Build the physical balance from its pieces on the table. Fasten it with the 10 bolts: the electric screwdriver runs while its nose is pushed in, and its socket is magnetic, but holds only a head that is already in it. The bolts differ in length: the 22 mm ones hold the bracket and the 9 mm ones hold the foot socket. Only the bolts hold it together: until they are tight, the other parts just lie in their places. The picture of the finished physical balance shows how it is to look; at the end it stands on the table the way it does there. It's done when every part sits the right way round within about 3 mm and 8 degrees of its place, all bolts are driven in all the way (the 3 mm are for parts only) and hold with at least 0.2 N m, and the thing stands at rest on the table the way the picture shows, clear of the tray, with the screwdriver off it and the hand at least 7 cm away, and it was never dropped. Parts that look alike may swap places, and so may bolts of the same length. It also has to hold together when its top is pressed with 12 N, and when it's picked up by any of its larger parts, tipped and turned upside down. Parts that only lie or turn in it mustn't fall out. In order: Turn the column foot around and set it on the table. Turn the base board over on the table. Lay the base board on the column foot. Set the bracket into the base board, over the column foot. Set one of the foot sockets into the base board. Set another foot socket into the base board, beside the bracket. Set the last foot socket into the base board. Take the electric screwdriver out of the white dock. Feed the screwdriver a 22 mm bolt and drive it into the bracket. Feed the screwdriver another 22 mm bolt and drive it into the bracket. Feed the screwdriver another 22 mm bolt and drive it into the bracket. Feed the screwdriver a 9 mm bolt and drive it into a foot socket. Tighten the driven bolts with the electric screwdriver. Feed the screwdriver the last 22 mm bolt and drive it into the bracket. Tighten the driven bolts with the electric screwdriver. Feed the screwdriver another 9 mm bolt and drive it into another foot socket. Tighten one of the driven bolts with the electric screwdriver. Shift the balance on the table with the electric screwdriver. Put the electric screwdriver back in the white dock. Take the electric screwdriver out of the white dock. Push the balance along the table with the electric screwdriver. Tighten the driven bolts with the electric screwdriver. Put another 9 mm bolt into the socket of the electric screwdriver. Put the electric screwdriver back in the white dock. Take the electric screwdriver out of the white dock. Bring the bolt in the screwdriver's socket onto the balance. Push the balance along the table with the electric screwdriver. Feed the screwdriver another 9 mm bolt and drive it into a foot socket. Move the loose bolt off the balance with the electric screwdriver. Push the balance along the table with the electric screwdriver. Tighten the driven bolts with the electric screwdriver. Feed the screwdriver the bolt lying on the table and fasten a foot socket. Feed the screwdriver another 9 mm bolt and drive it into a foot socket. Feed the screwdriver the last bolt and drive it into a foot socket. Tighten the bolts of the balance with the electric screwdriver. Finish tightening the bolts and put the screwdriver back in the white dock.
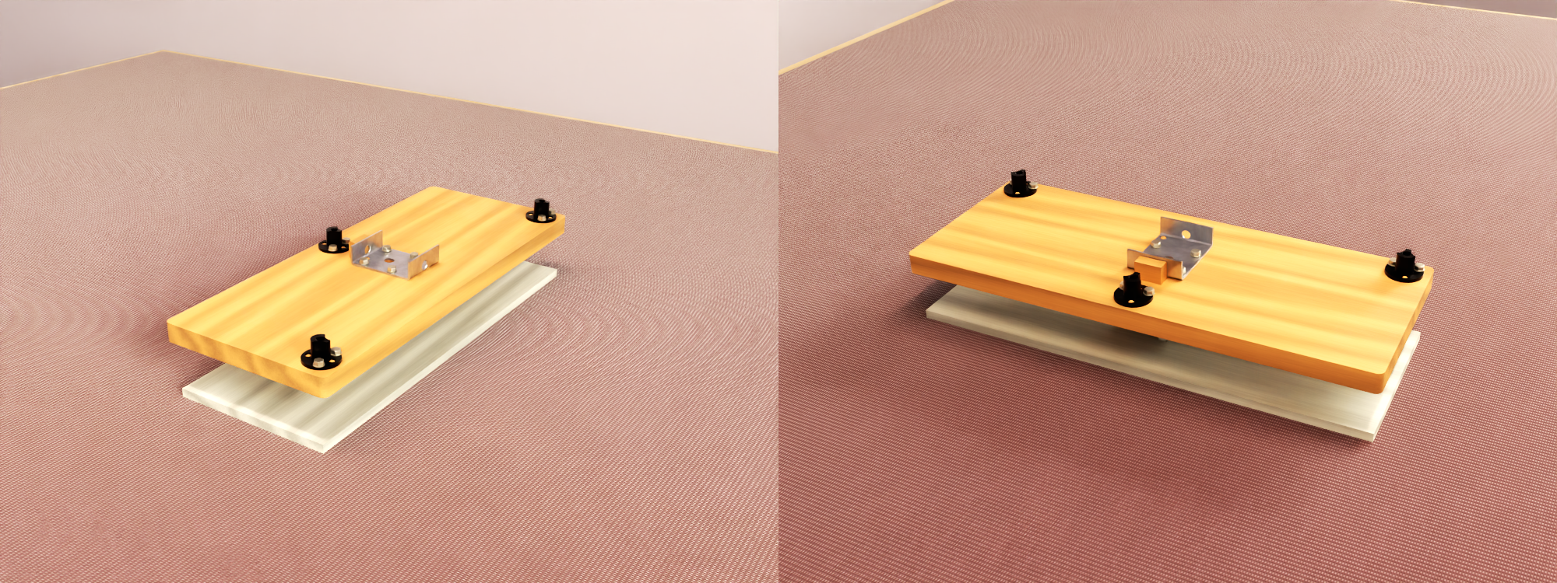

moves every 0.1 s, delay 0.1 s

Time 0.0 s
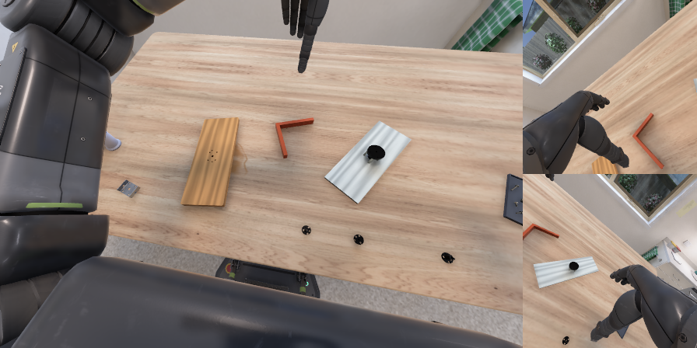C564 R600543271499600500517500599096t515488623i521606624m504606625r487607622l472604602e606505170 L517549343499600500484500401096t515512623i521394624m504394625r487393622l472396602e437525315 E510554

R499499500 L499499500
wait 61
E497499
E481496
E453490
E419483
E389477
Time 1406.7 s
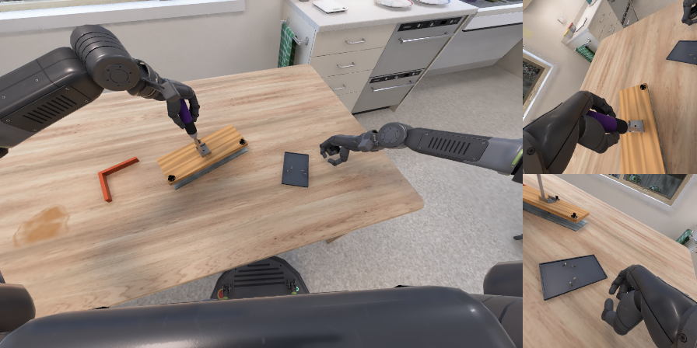C558 R559632348472595485447498585002t517535606i518559607m506543574r490540566l478539560e624553277 L445588350489599501454495411023t514473624i523435625m506436625r490457556l478458551e378552280 E497553

hold
hold
hold
hold
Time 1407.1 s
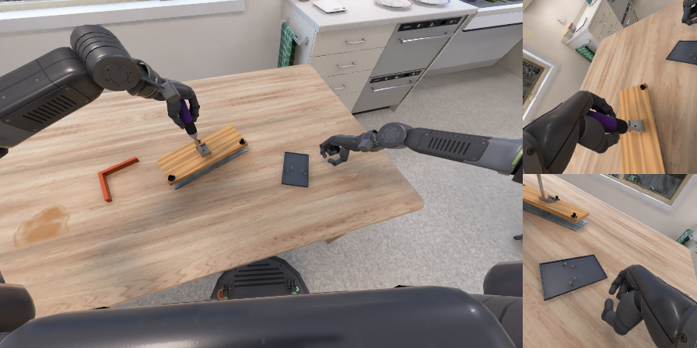C558 R559632348472595485447498585002t517535606i518559607m506543574r490540566l478539560e624553277 L445588350489599501454495411023t514473624i523435625m506436625r490457556l478458551e378552280 E497553

hold
hold
hold
hold
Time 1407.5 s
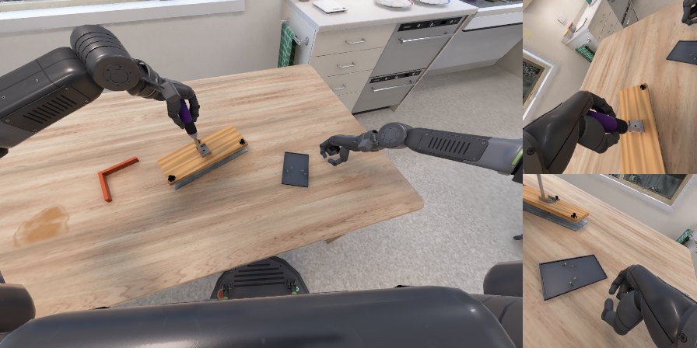C558 R559632348472595485447498585002t517535606i518559607m506543574r490540566l478539560e624553277 L445588350489599501454495411023t514473624i523435625m506436625r490457556l478458551e378552280 E497553

hold
hold
hold
hold
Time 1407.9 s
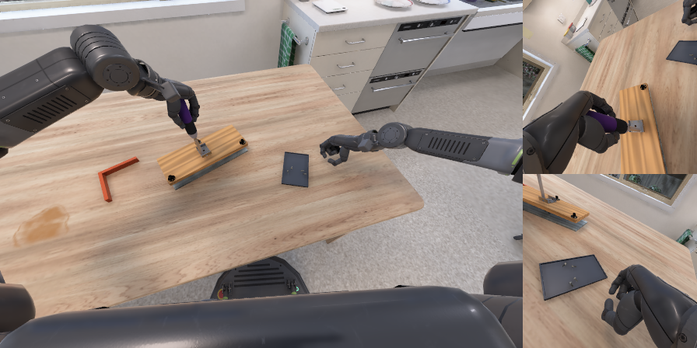C558 R559632348472595485447498585002t517535606i518559607m506543574r490540566l478539560e624553277 L445588350489599501454495411023t514473624i523435625m506436625r490457556l478458551e378552280 E497553

hold
L499499499
L499501498
L498502498
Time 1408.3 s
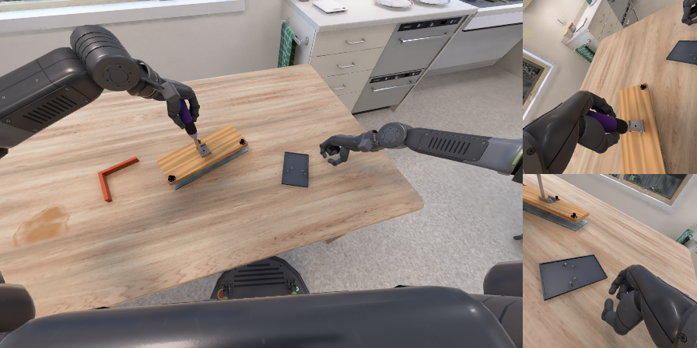C558 R559632348472595485447498585002t517535606i518559607m506543574r490540566l478539560e624553277 L445588350489599501454496411023t514473624i523435625m506436625r490457556l478458551e378553280 E497553

L499502498
L499503499500496500500
L499501500500490500500
L499501500500485501500i499516495e504496505
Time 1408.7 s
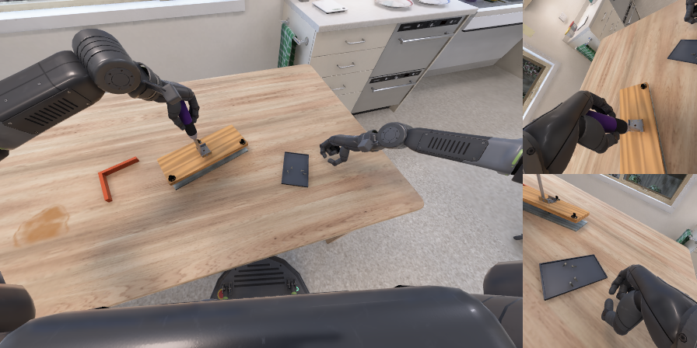C558 R559632348472595485447498585002t517535606i518559607m506543574r490540566l478539560e624553277 L445589350489599501457496410023t514473624i523435625m506436625r490457556l478458551e378553280 E497553

L500501500500481501500
L500501499500480500500
L500501499500480500500
L500501499500480500500t504476492
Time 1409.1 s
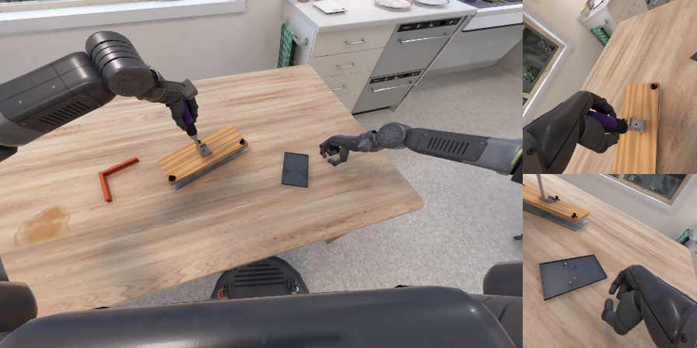C558 R559633348472595485447498585002t517535606i518559607m506543574r490540566l478539560e624553277 L445589350489599498481496402022t514473624i524435625m506436625r490457556l478458551e380552283 E497553

L501501499500480500500
L500500498500479500500
L500500498500480501500e511496512
L500500498500480501500
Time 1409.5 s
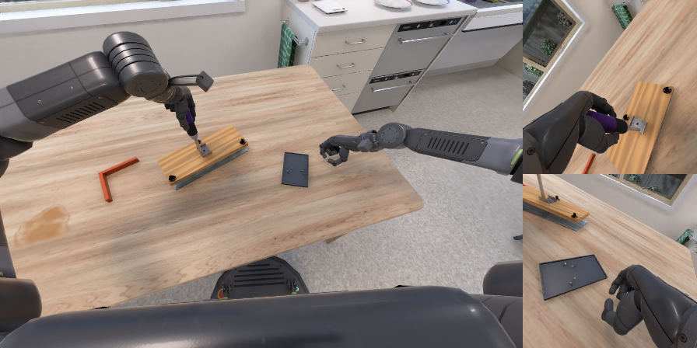C558 R559633348472595485447498585002t517535606i518559607m506543574r490540566l478539560e624553277 L445589350490599495512496401022t514473624i524435625m506436625r490457556l478458551e385551288 E497553

L500500498499480500500
L499500499499479500500i497516494
L499500499500479500500
L500500498500480500500t504477492
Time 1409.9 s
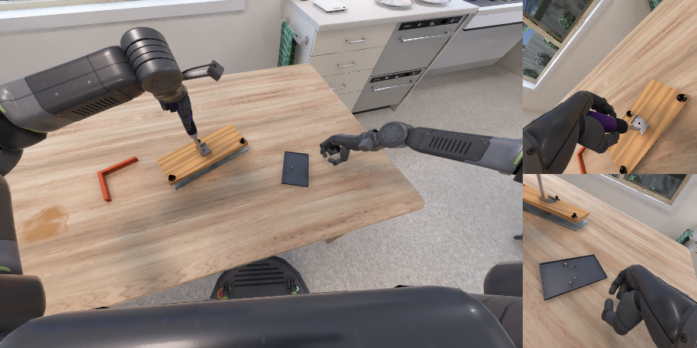C558 R559632347472595485447498585002t517535606i518559607m506543574r490540566l478539560e624552277 L445588349492599493539496408022t514473624i524435625m506436625r490457556l478458551e390550292 E497553

L499500498499480500500e513493510
L499500499499486500500t505477492
hold
hold
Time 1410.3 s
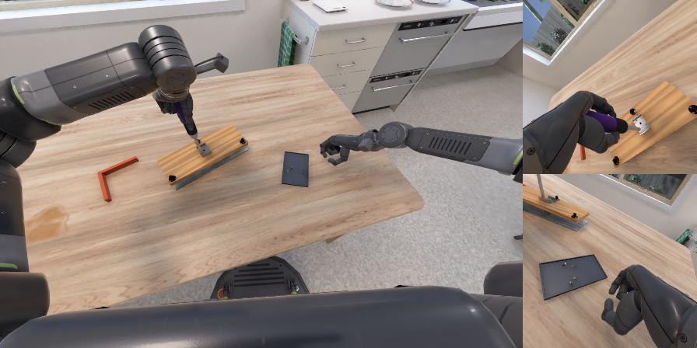C558 R559632347472595485447498585002t517535606i518559607m506543574r490540566l478539560e624552277 L445589349494599491556496417022t515473624i524435625m506436625r490457556l478458551e393548294 E497553

hold
hold
hold
hold
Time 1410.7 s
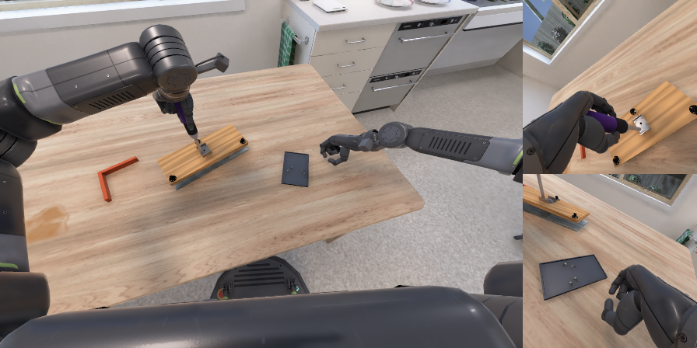C558 R559632347472595485447498585002t517535606i518559607m506543574r490540566l478539560e624552277 L445589349494599491556496418022t515473624i524435625m506436625r490457556l478458551e393548295 E497553

hold
hold
hold
hold
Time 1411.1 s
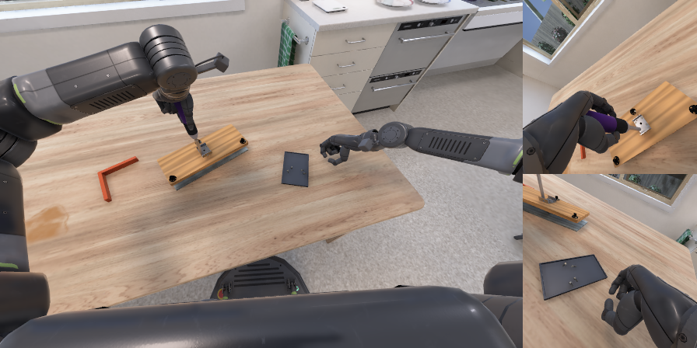C558 R559632347472595485447498585002t517535606i518559607m506543574r490540566l478539560e624552277 L445589349494599491556496418022t515473624i524435625m506436625r490457556l478458551e393548295 E497553

hold
hold
hold
hold
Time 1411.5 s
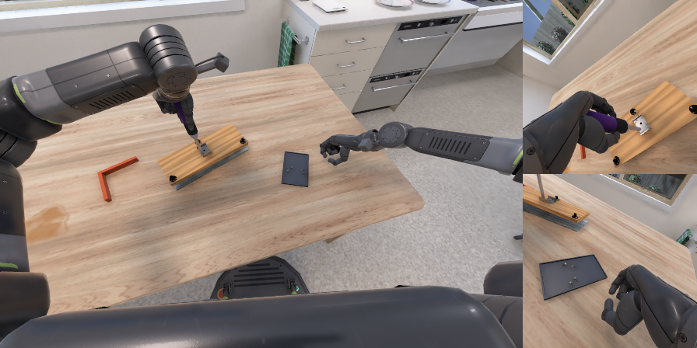C558 R559632347472595485447498585002t517535606i518559607m506543574r490540566l478539560e624552277 L446589349494599491556496417022t515473624i524435625m506436625r490457556l478458551e393548295 E497553

hold
hold
hold
hold
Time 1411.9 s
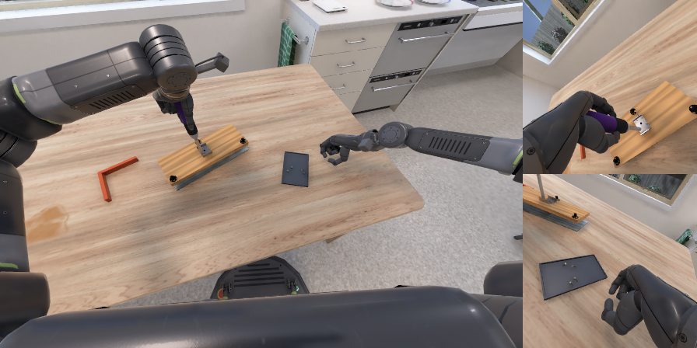C558 R559632347472595485447498585002t517535606i518559607m506543574r490540566l478539560e624552277 L446589349494599491556496417022t515473624i524435625m506436625r490457556l478458551e393548295 E497553

hold
Lt503477492
hold
L500498498e501495500
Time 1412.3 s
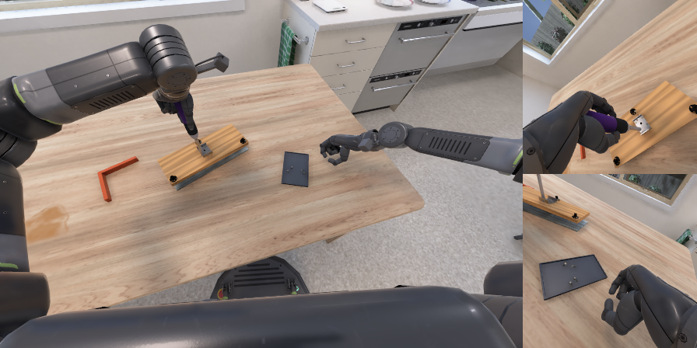C558 R559632347472595485447498585002t517535606i518559607m506543574r490540566l478539560e624552277 L446589349494599491556496417022t515473624i524435625m506436625r490457556l478458551e393548295 E497553

L501496496
L503495495i497517494e502490501
L504494495
L503494496e502491501
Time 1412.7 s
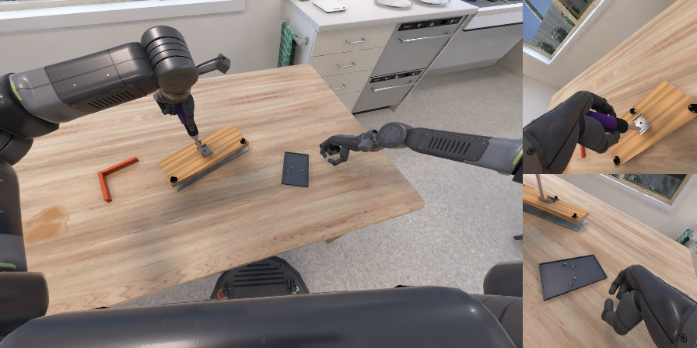C558 R559632347472595485447498585002t517535606i518559607m506543574r490540566l478539560e624552277 L446589348494599491556496417022t515473624i524435625m506436625r490457556l478458551e393547294 E497553

hold
hold
hold
hold
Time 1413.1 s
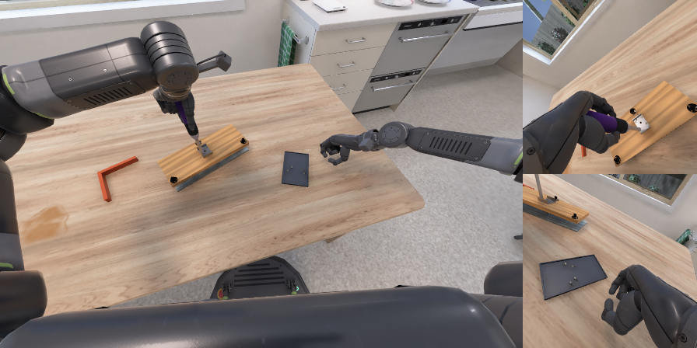C558 R562630347472595485447498585002t517535606i518559607m506543574r490540566l478539560e627551276 L450586347494599491556496417022t515473624i524435625m506436625r490457556l478458551e397542294 E497553

hold
hold
Lt502477493
hold
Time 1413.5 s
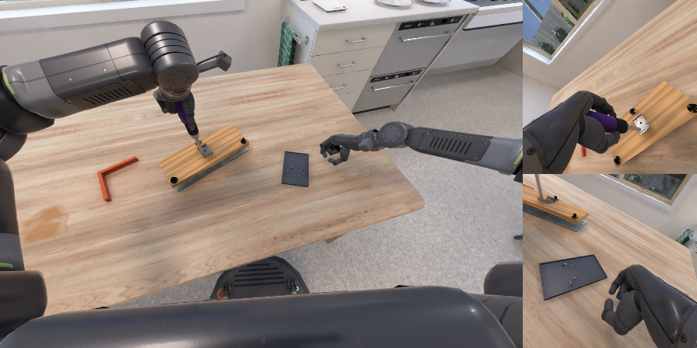C558 R562630347472595485447498585002t517535606i518559607m506543574r490540566l478539560e627551276 L450586347494599491556496417022t515473624i524435625m506436625r490457556l478458551e397542294 E497553

hold
hold
hold
hold
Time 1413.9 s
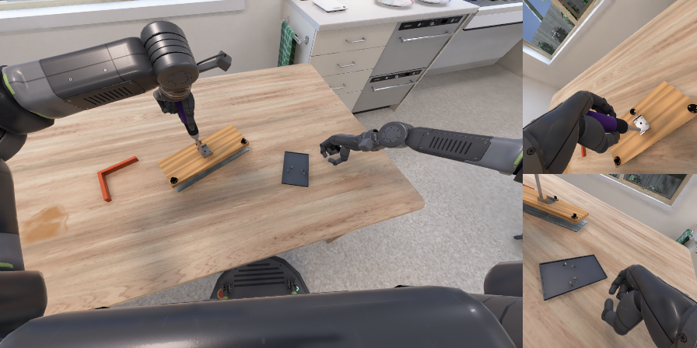C558 R562630347472595485447498585002t517535606i518559607m506543574r490540566l478539560e627551276 L450586347494599491556496417023t515473624i524435625m506436625r490457556l478458551e397542294 E497553

hold
hold
hold
hold
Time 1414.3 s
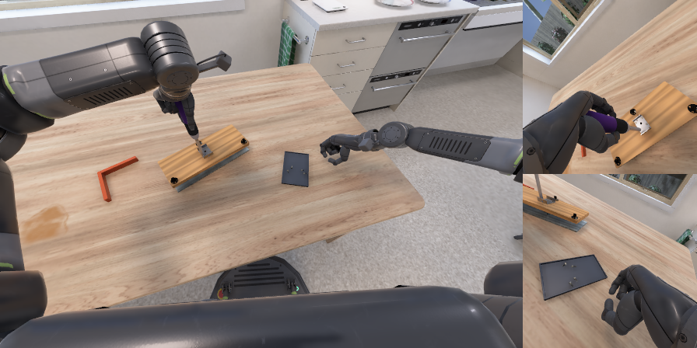C558 R562630347472595485447498585002t517535606i518559607m506543574r490540566l478539560e627551276 L450586347494599491556496417023t515473624i524435625m506436625r490457556l478458551e397542294 E497553

hold
hold
hold
hold
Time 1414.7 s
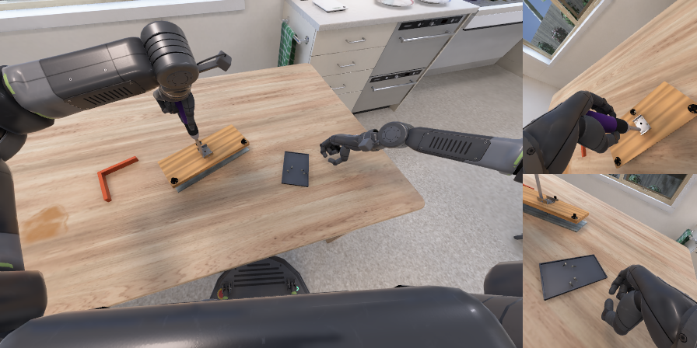C558 R562630347472595485447498585002t517535606i518559607m506543574r490540566l478539560e627551276 L450586347494599491556496417023t515473624i524435625m506436625r490457556l478458551e397542294 E497553

hold
Lt503476492
hold
hold
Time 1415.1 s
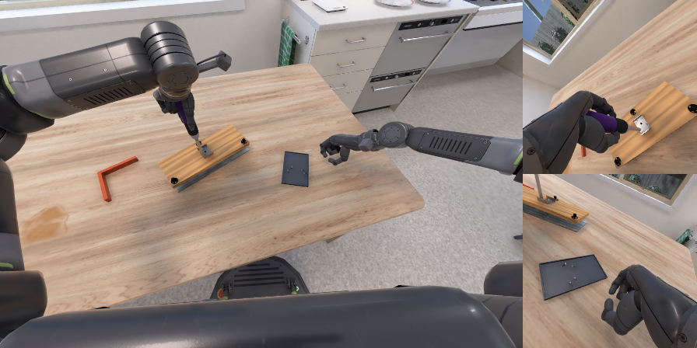C558 R562630347472595485447498585002t517535606i518559607m506543574r490540566l478539560e627551276 L450586347494599491556496417023t515473624i524435625m506436625r490457556l478458551e397542294 E497553

hold
hold
hold
hold
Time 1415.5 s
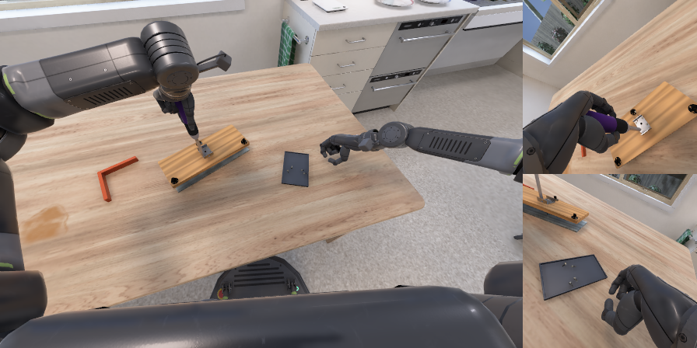C558 R562630347472595485447498585002t517535606i518559607m506543574r490540566l478539560e627551276 L450586347494599491556496417023t515473624i524435625m506436625r490457556l478458551e397542294 E497553

hold
hold
hold
hold
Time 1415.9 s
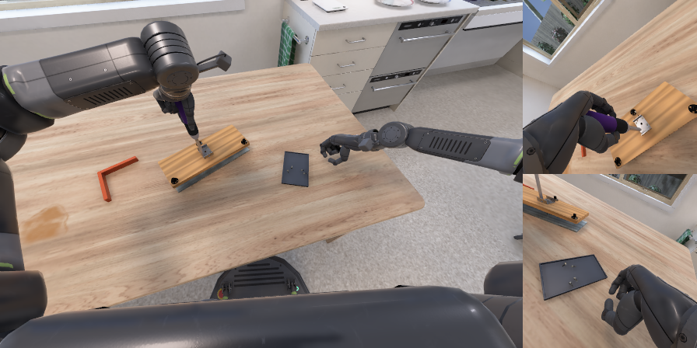C558 R562630347472595485447498585002t517535606i518559607m506543574r490540566l478539560e627551276 L450586347494599491556496417023t515473624i524435625m506436625r490457556l478458551e397542294 E497553

hold
hold
hold
hold
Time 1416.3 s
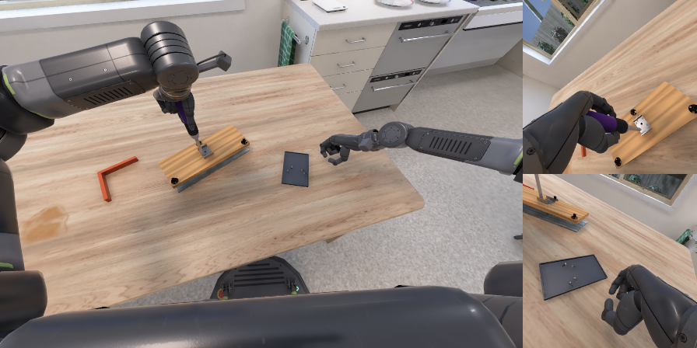C558 R562630347472595485447498585002t517535606i518559607m506543574r490540566l478539560e627551276 L450586347494599491556496417023t515473624i524435625m506436625r490457556l478458551e397542294 E497553

L499499498
L500500498
L500501498
L499501499
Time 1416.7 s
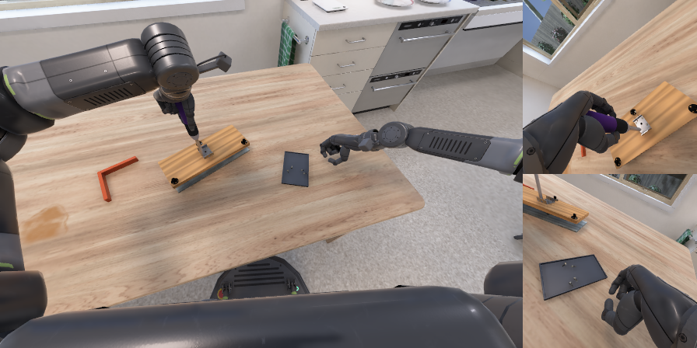C558 R562630347472595485447498585002t517535606i518559607m506543574r490540566l478539560e627551276 L450586347494599491556496417022t515473624i524435625m506436625r490457556l478458551e397543294 E497553

L499502499500505500500
L499502499500511500500
L499502498500516500500
L499500498500518500500
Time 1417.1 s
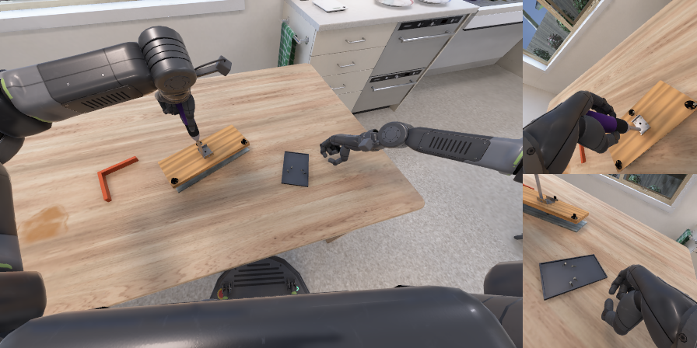C558 R562630347472595485447498585002t517535606i518559607m506543574r490540566l478539560e627551276 L450587347493599492548496412022t515473624i524435625m506436625r490457556l478458551e395543294 E497553

L499500498500520500500
L499500499500520500500
L499500498500520500500e488500488
L500500498500520500500
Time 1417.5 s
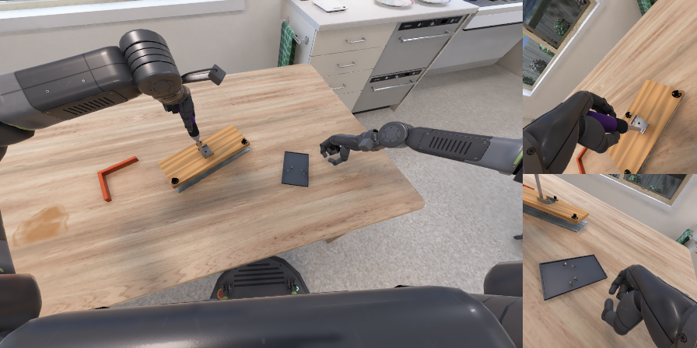C558 R562630347472595485447498585002t517535606i518559607m506543574r490540566l478539560e627551276 L450587347491599494523496403022t515473624i524435625m506436625r490457556l478458551e390544290 E497553

L499500498500520500500
L499500499500519500500
L499500499500520500500
L499500499500520500500
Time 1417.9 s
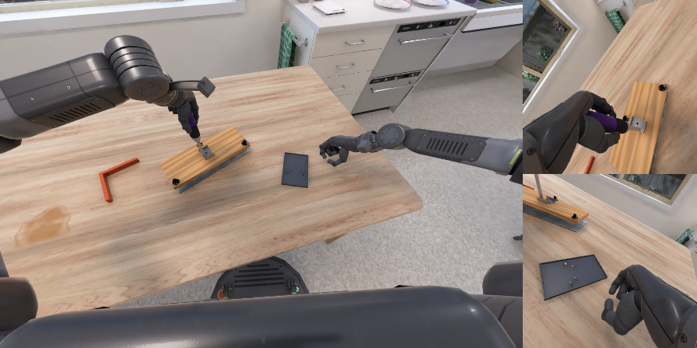C558 R559633348472595485447498585002t517535606i518559607m506543574r490540566l478539560e624553278 L447590348489599497492496400022t515473624i524435625m506436625r490457556l478458551e382548285 E497553

L499500498500520500500
L499500498500519499500
L500500499500520499500
L500499499500519500500
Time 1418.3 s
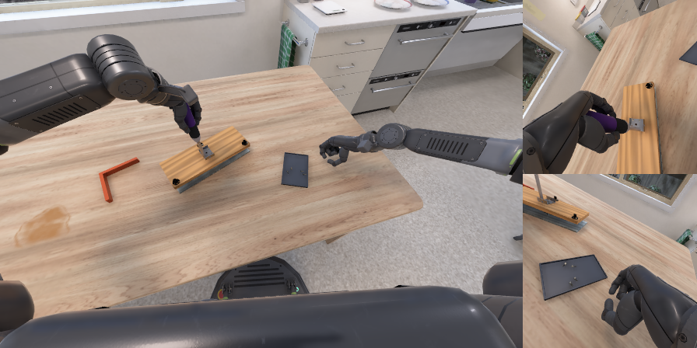C558 R559633348472595485447498585002t517535606i518559607m506543574r490540566l478539560e624553278 L447590348489599500468496405022t515473624i524435625m506436625r490457556l478458551e379549282 E497553

L500499499500513500500e496499496
hold
hold
hold
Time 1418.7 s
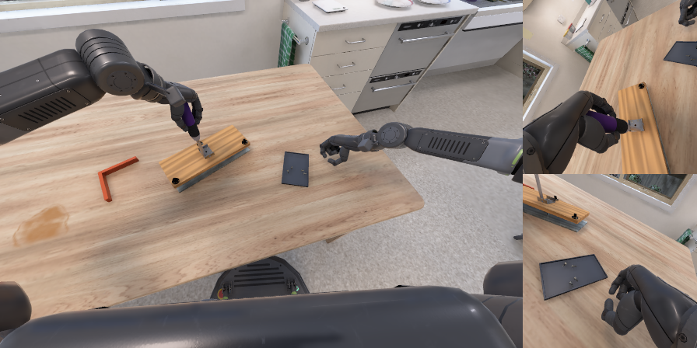C558 R559632348472595485447498585002t517535606i518559607m506543574r490540566l478539560e624553277 L448589348488599501454496411022t515473624i524435625m506436625r490457556l478458551e378548280 E497553

hold
hold
hold
hold
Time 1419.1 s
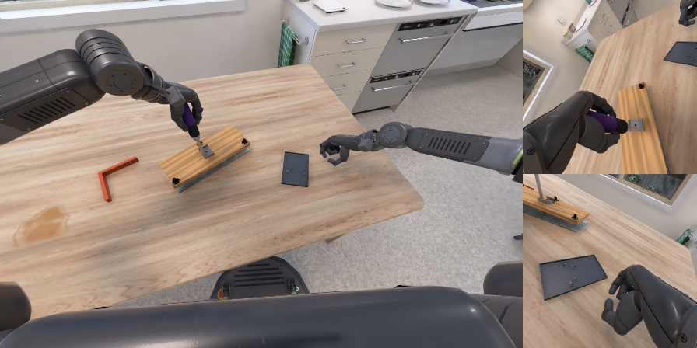C558 R559632348472595485447498585002t517535606i518559607m506543574r490540566l478539560e624552277 L448589348489599501454496411022t515473624i524435625m506436625r490457556l478458551e378548280 E497553

hold
Lt503477493
hold
hold
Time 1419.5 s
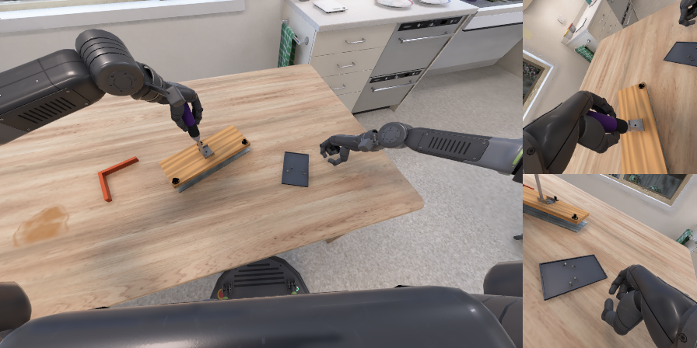C558 R559632348472595485447498585002t517535606i518559607m506543574r490540566l478539560e624552277 L448589348489599501454496411023t515473624i524435625m506436625r490457556l478458551e378548280 E497553

hold
Lm501506498
hold
hold
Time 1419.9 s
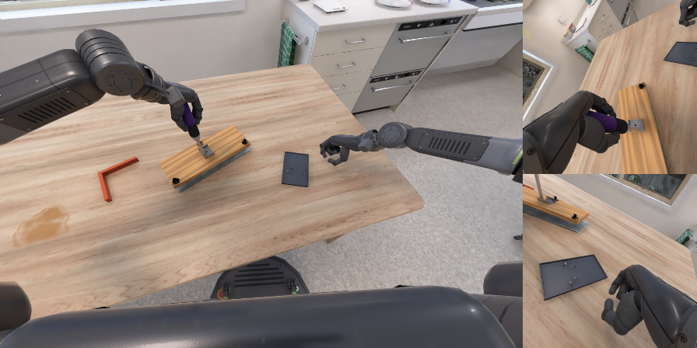C558 R559632348472595485447498585002t517535606i518559607m506543574r490540566l478539560e624552277 L448589348489599501454496411023t515473624i524435625m507436625r490457556l478458551e378548280 E497553

hold
hold
L500498497
L501496496
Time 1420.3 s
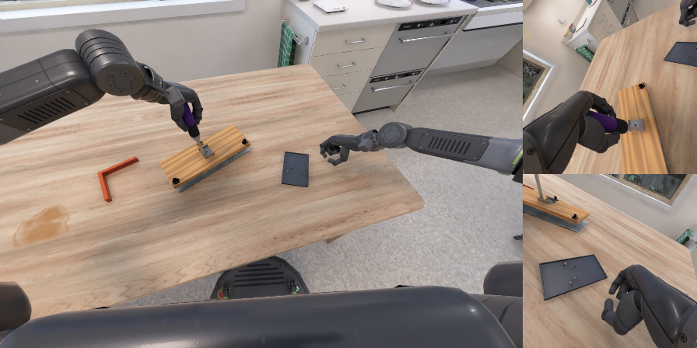C558 R559632348472595485447498585002t517535606i518559607m506543574r490540566l478539560e624552277 L448589348489599501454496411023t515474624i524435625m507436625r490457556l478458551e378548280 E497553

L502495495
L502494495
hold
L501495498
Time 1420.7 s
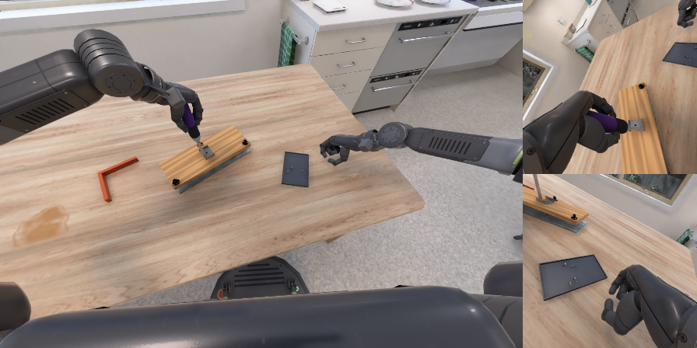C558 R559632347472595485447498585002t517535606i518559607m506543574r490540566l478539560e624552276 L448588346489599501454496411023t515473624i524435625m507436625r490457556l478458551e378548279 E497553

hold
hold
hold
Lt504476492
